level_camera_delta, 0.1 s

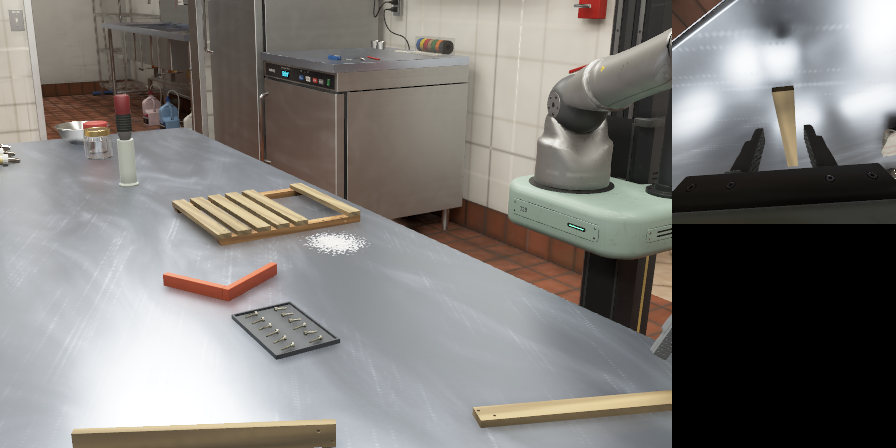R 386 400 763, -49 87 -7, 13 0 -99, 48. Base. Camera 455, 0 30 95, 100 0 0

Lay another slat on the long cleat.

R501501498500500500500
